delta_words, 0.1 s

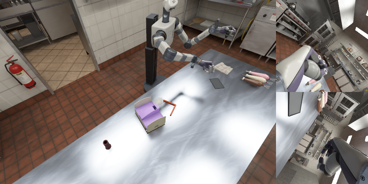R 617 849 939, 18 19 -97, 98 2 18, 4, tips 17 33 107, 18 60 108, 6 43 74, -10 40 66, -22 39 59. L 965 693 1392, 43 -3 -90, -90 5 -43, 0, tips 17 -28 123, 21 -41 122, 5 -41 122, -10 -39 74, -22 -38 72. Base. Camera 1075, -5 75 66, 100 7 0

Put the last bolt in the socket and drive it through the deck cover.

R right 0 close 1t500500500m500500500r500500500l500500500 L left 1 up 1 tipaway 0t500497500i499504498m500500500r500499493l501498488 B500500500
